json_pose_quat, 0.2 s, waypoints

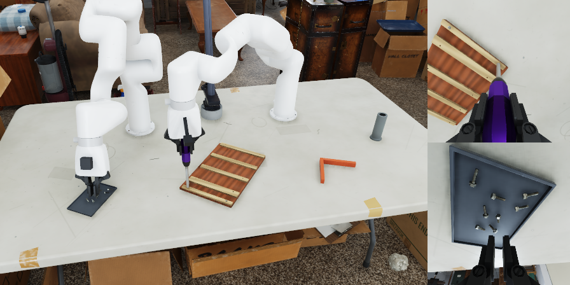R 496 -486 53, 35 -8 -93, 22 97 0, 10. L 506 -177 190, 0 0 -100, 0 -100 0, 27. Camera 1471 -266 861, -81 15 -56, 18 98 0
{"right": {"position": [0.496, -0.486, 0.053], "rotation": [0.180, 0.111, 0.977, -0.020], "gripper": 0.010}, "left": {"position": [0.506, -0.177, 0.190], "rotation": [0.002, -1.000, -0.001, -0.002], "gripper": 0.027}}

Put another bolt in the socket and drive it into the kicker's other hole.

{"left": {"position": [0.506, -0.177, 0.183], "rotation": [0.001, -1.000, 0.000, 0.000], "gripper": 0.002}}
